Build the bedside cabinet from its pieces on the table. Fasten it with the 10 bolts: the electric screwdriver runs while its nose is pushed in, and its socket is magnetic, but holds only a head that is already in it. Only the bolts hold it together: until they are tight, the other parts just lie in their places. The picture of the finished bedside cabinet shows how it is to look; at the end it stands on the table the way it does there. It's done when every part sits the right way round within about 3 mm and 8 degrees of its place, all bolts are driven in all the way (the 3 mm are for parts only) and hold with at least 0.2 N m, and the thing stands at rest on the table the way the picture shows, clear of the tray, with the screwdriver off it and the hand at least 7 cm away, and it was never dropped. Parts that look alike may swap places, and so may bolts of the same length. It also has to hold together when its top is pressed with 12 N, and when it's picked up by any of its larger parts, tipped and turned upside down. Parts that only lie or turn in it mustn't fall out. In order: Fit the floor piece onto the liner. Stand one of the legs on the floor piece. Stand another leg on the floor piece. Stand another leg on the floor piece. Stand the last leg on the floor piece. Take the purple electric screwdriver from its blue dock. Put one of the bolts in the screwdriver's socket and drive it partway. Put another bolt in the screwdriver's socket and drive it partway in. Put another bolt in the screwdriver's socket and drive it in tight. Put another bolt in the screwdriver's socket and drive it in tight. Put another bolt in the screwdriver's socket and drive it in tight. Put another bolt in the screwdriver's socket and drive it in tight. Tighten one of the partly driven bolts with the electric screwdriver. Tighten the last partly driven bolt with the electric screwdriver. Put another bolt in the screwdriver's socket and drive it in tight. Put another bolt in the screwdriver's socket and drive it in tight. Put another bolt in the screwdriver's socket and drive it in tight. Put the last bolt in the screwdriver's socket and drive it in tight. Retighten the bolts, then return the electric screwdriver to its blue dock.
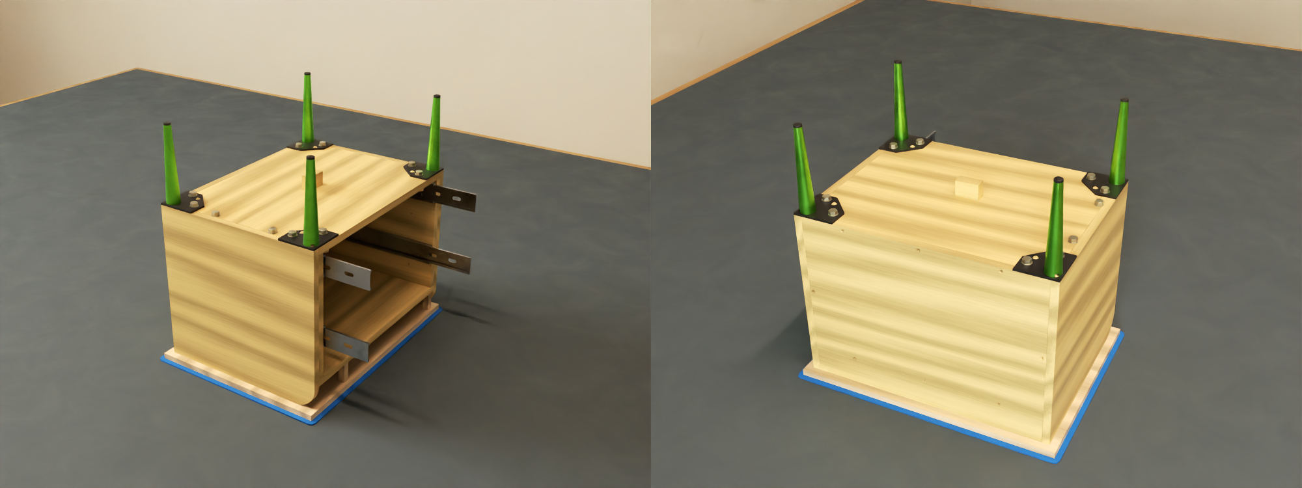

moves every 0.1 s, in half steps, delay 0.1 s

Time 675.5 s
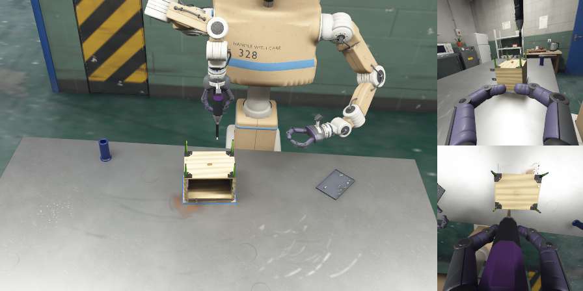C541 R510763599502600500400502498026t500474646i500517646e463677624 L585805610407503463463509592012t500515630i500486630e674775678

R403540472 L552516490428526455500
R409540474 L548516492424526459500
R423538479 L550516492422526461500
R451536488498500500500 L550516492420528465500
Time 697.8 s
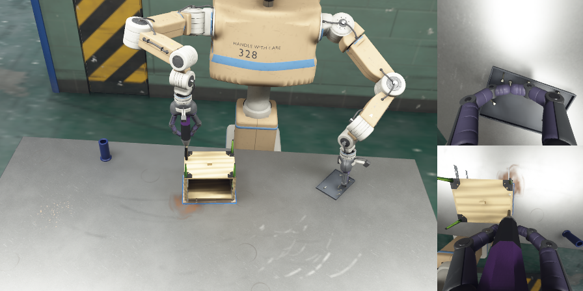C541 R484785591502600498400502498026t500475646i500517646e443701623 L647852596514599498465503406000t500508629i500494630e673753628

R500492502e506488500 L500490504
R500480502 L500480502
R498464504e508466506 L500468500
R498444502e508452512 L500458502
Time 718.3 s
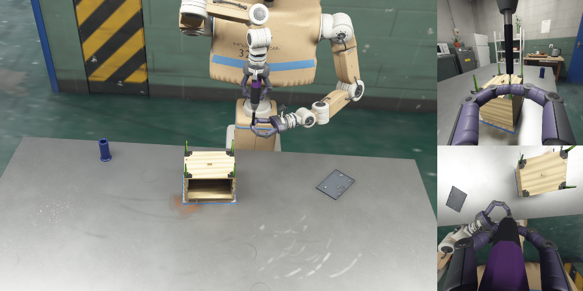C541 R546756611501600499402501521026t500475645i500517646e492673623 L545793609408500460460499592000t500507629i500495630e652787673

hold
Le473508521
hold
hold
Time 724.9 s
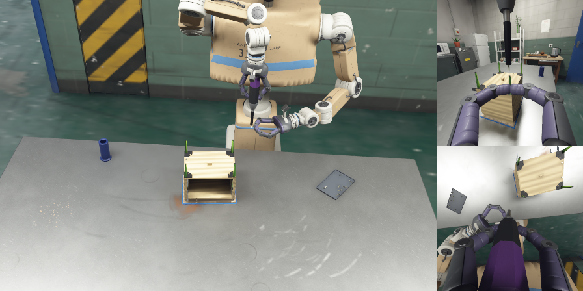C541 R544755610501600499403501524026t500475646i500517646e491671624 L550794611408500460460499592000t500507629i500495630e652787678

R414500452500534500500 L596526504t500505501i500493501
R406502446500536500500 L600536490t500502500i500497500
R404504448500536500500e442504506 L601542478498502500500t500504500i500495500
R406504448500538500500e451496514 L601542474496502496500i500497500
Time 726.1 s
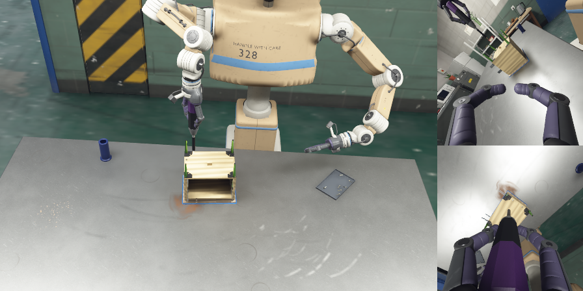C541 R491760576500600500446501584026t500475646i500517646e463677624 L600814604405523480504573568012t500515630i500486631e682765661

R474554489498528502500 L557518484419534469500
R486554497498524502500 L559518483419536469500
R496548502500520500500 L557518486421538467500
R500542504500516500500 L555518484422540465500
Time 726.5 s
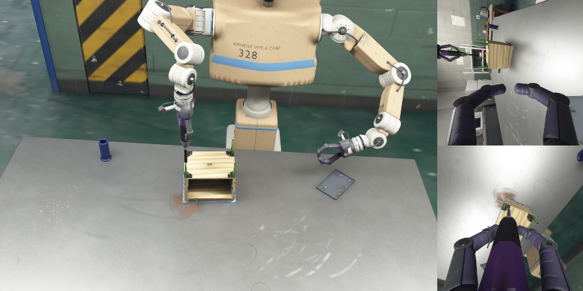C541 R486772573500600499463500593026t500475646i500517646e459684621 L612820600407534487532594513012t500515630i500486631e686758653

R502526504498510500500 L551518486426542463500
R500510504 L552518488430546459500
L550516488436548455500
L547516486442552448500
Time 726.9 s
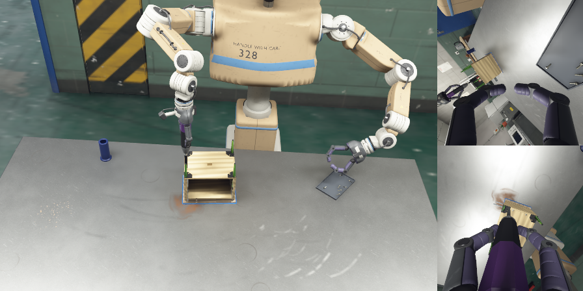C541 R486778573500600499469501595026t500475646i500517646e458689619 L625826597415553493550574455012t500515630i500486631e688750647

L543514486452554442500
L540512488459554438500
L534510493469556431500
L530510493475556427500
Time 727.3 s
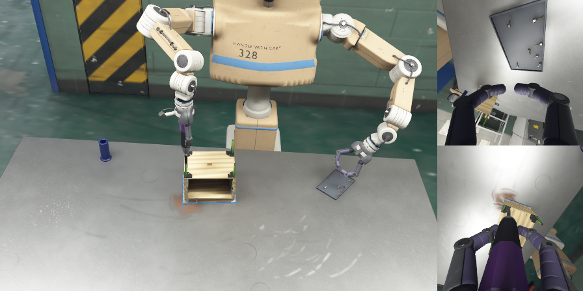C541 R486778573500600499469501595026t500475646i500517646e458689619 L636831593441581498547532418012t500515630i500486631e688743642

L524516493485554423500
L518522495493552420500
L508532496497546428500
L500540496501536440500e406516416
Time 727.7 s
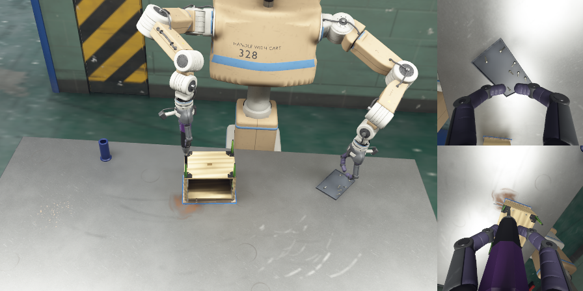C541 R486778573500600499469501595026t500475646i500517646e458689619 L643834590489599503521505402012t500515630i500486631e681742630

L496534500502522460500
L496512500501510480500
hold
L498498504
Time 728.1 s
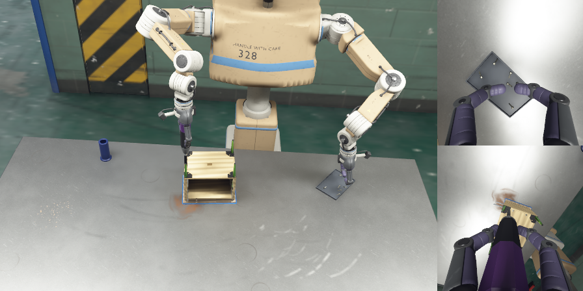C541 R486778573500600499469501595026t500475646i500517646e458689619 L644839589513599504508503400012t500515630i500486631e668744618

hold
hold
hold
hold
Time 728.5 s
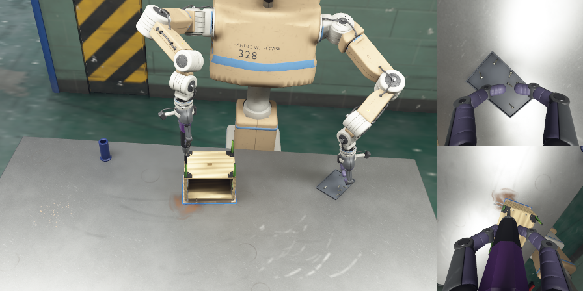C541 R486778573500600499469501595026t500475646i500517646e458689619 L644839589513599504508503400012t500515630i500486631e668745618

L500498504
hold
hold
hold
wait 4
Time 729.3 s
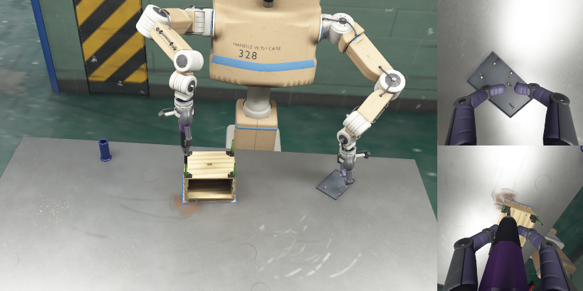C541 R486778573500600499469501595026t500475646i500517646e458689619 L644839590513599504508503400012t500515630i500486631e668745618

hold
hold
hold
hold
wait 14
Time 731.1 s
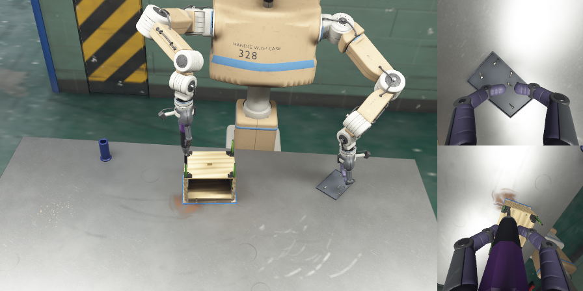C541 R486778573500600499469501595026t500475646i500517646e458689619 L644839590513599504508503400012t500515630i500486631e668745618

hold
hold
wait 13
R502500502
R502504502
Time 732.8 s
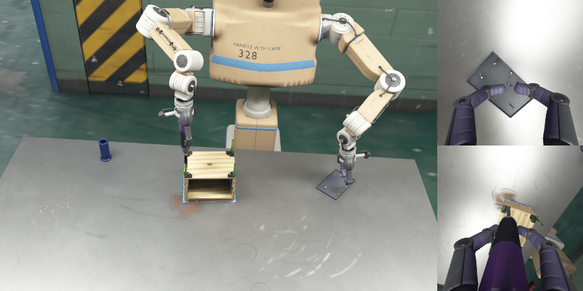C541 R486778573500600499469501595026t500475646i500517646e458689619 L644839590513599504508503400012t500515630i500486631e668745618

R504506502
R502506504
R502504504
R500502504
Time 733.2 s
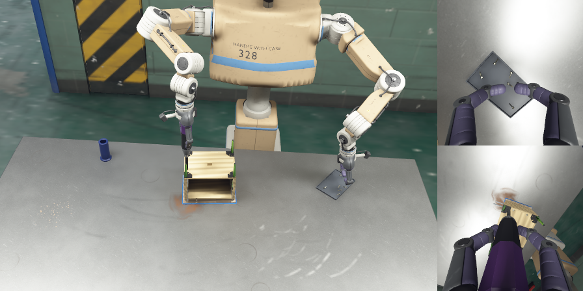C541 R487780573500600499469501595026t500475646i500517646e458690619 L644839590513599504508503400012t500515630i500486631e668745618

R500500502
R500500502
hold
R500494504
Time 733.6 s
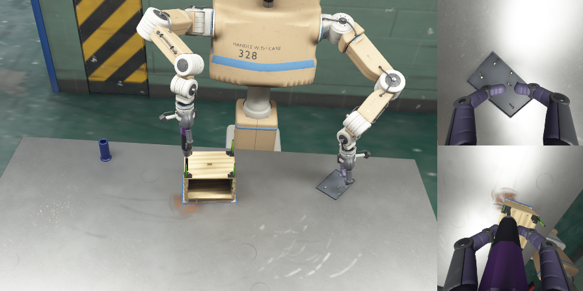C541 R487781573500600499469501595026t500475646i500517646e458691618 L644839590513599504508503400012t500515630i500486631e668745618

R500496506
hold
hold
R498494504
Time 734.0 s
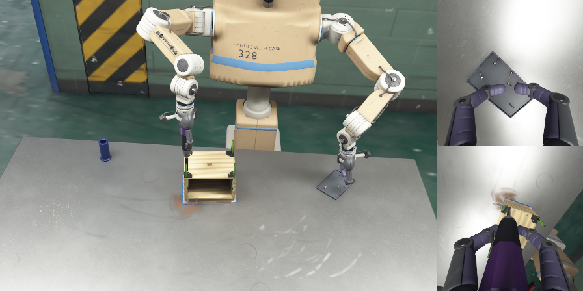C541 R487781573500600499469501595026t500475646i500517646e458691618 L644839590513599504508503400012t500515630i500486631e668745618

R498496502
R498498502
R498498502
R498494502
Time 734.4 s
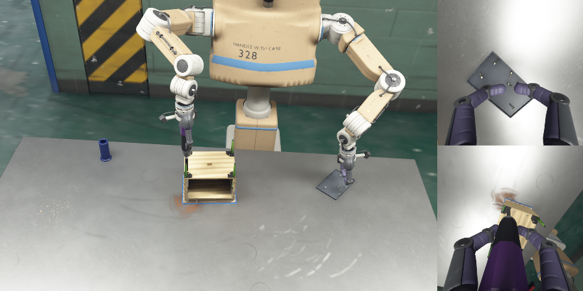C541 R487782573500600499469501595026t500475646i500517646e458691618 L644839590513599504508503400012t500515630i500486631e668745618

R500496500
R502498500
R504498502
R502494504
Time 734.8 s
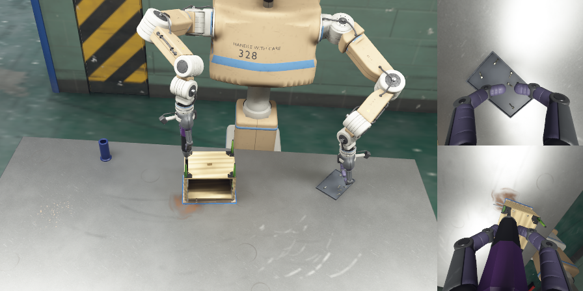C541 R487782573500600499469501595026t500475646i500517646e458691618 L644839590513599504508503400012t500515630i500486631e668745618

R502496506
R500498506
R498496506
hold
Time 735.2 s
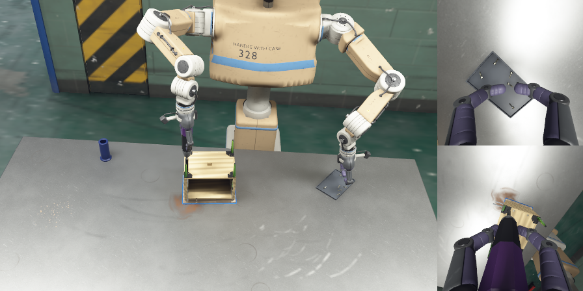C541 R487782573500600499469501595026t500475646i500517646e458691618 L644839590513599504508503400012t500515630i500486631e668745618

R498496504
R498500504
R498498504
R498494502
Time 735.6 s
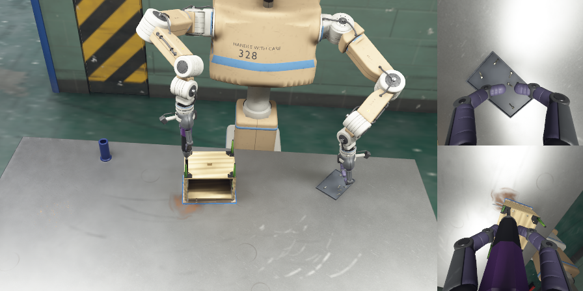C541 R487783573500600499469501595026t500475646i500517646e458692618 L644839590513599504508503400012t500515630i500486631e668745618

R500494502
R500498502
hold
hold
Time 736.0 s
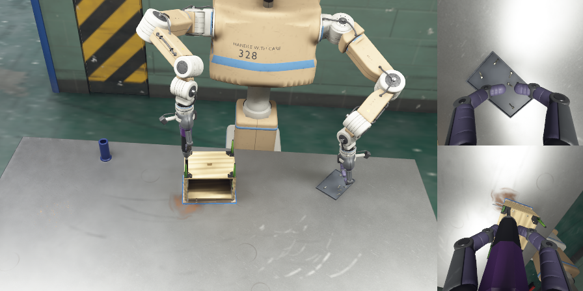C541 R487783573500600499469501595026t500475646i500517646e458692618 L644839590513599504508503400012t500515630i500486631e668745618

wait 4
Re483572483
hold
R494500506
R500500504
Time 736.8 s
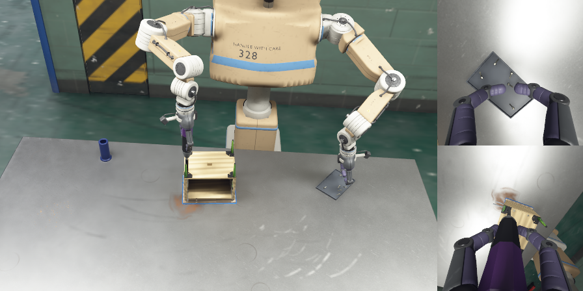C541 R487783573500600499469501595026t500475646i500517646e455700616 L644840590513599504508503400012t500515630i500486631e668745618

R502502506
R500504504
hold
hold
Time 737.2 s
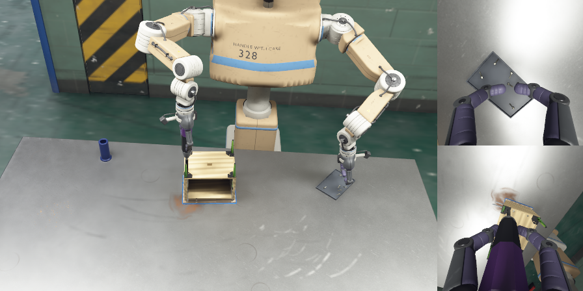C541 R487783573500600499469501595026t500475645i500517646e455701616 L644839590513599504508503400012t500515630i500486631e668745618

hold
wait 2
R500502504
R500504504
hold
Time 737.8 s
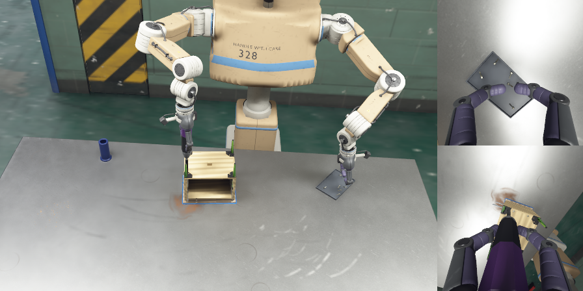C541 R487783573500600499469501595026t500475645i500517646e455701616 L644839590513599504508503400012t500515630i500486631e668745618

hold
hold
R498504502
hold
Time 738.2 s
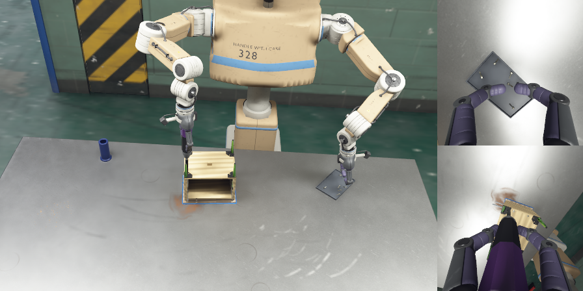C541 R487784573500600499469501595026t500475645i500517646e455701616 L644839590513599504508503400012t500515630i500486631e668745618

hold
hold
R500504504
hold
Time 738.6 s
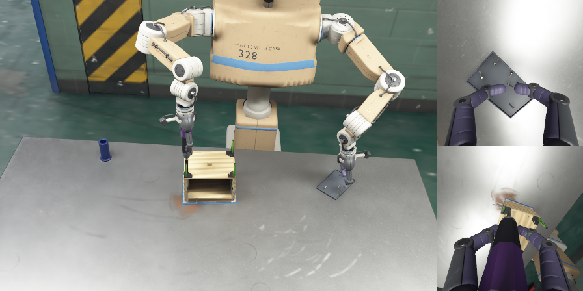C541 R487784573500600499469501595026t500475645i500517646e455701616 L644839590513599504508503400012t500515630i500486631e668745618

hold
R498504504
hold
hold
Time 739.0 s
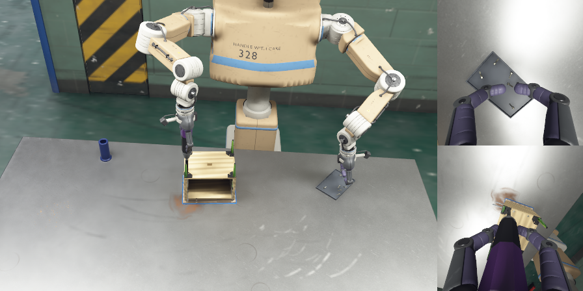C541 R487784573500600499469501595026t500475645i500517646e455702616 L644839590513599504508503400012t500515630i500486631e668745618

hold
hold
R498504502
hold
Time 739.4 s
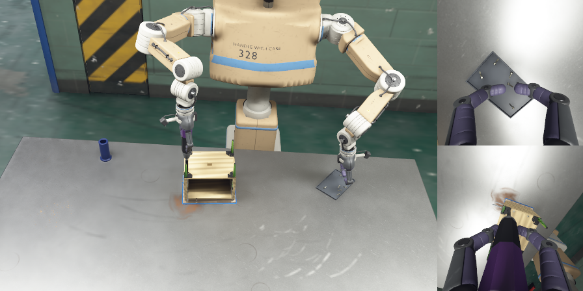C541 R487784573500600499469501595026t500475645i500517646e455702616 L644839590513599504508503400012t500515630i500486631e668745618

Ri500463479
R498504504
hold
hold
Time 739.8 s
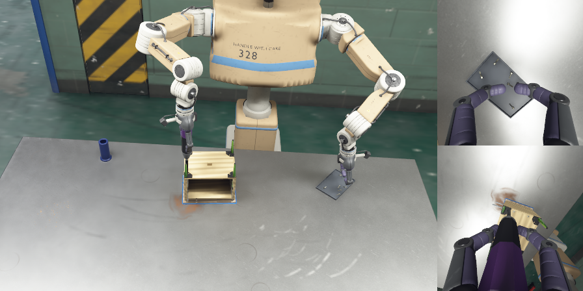C541 R487784573500600499469501595026t500475645i500517646e455702616 L644839590513599504508503400012t500515630i500486631e668745618

R500504504
hold
hold
R498504504
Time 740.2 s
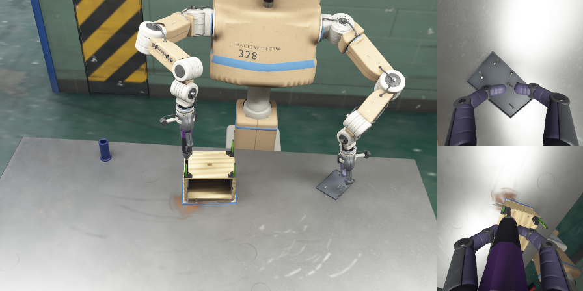C541 R487784573500600499469501595026t500475645i500517646e455702616 L644839590513599504508503400012t500515630i500486631e668745618

hold
Ri500463478
R498504502
hold
